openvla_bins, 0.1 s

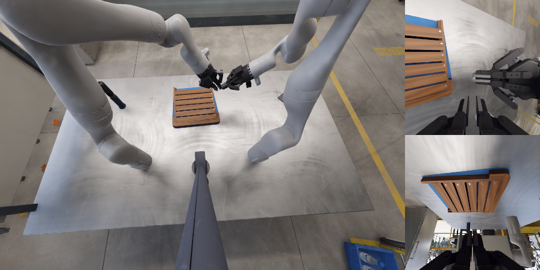R 123 -268 730, -77 27 58, 5 93 -36, 2. L 72 -247 683, 53 28 80, 84 -24 -48, 12. Camera 800, 0 -36 -93

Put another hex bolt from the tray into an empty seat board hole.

128 128 128 128 128 128 0 128 127 129 128 128 128 36
